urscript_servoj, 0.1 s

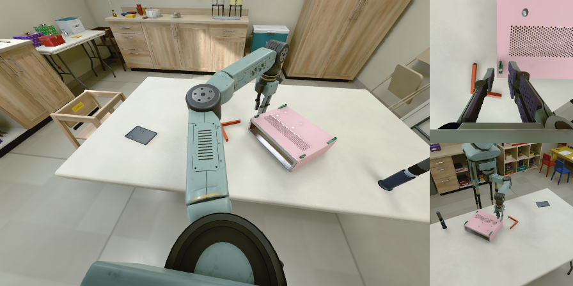R joints -20 101 85 61 83 99 11, 855 -129 151, 0 0 -100, -80 -59 0, 26. Torso joints 606. Base. Camera 233 10 573, 65 9 -75, 13 -99 0
servoj([-0.3407, 1.7613, 1.4911, 1.0666, 1.4437, 1.7311, 0.1905])
rq_move(199)
set_torso([0.606])
set_base([0.000, 0.000, 0.0000])

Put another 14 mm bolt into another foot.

servoj([-0.3330, 1.7774, 1.4845, 1.0444, 1.4363, 1.7483, 0.2016])
set_base([0.000, 0.000, -0.0002])
